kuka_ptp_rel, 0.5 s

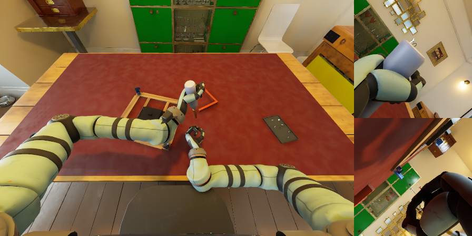R joints 35 34 -77 125 -22 -108 26, 421 -102 78, 82 -58 0, 57 81 -9, 0, tips 14 35 90, 16 43 92, 5 37 53. L joints 66 36 -74 121 116 60 1, 447 -100 275, 10 -96 28, -99 -13 -7, 0, tips 30 -55 85, 16 -30 60, 5 -29 59. Torso joints 194. Base. Head 0 46. Camera 169 0 540, 55 0 -84, 0 -100 0

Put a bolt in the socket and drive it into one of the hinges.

R: PTP_REL {A1 -3.95, A2 8.81, A3 4.18, A4 5.42, A5 0.77, A6 2.16, A7 6.64}
R: GRIP(1.5)
R: SET_thumb({thumb_x 0.1, thumb_y -11.0, thumb_z 2.4})
R: SET_index({index_x -1.3, index_y 11.9, index_z 2.3})
R: SET_middle({middle_x 0.0, middle_y -1.1, middle_z 5.3})
L: PTP_REL {A1 1.08, A2 10.65, A3 -0.83, A4 7.32, A5 3.40, A6 -10.61, A7 7.69}
